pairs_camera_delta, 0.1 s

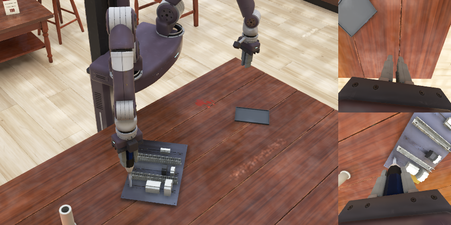R -139 164 1481, -1 78 63, 84 -33 42, 33. L 348 -221 1941, 0 77 63, -54 -54 65, 13. Base. Camera 1218, 1 -77 -64

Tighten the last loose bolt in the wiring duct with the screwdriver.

R: position x=-1 y=+2 z=+3 rotation rx=+0.1 ry=+0.2 rz=-0.2 grip=-32 | L: position x=+0 y=+0 z=+0 | base forward=+0 left=+0 turn_left=+0.0
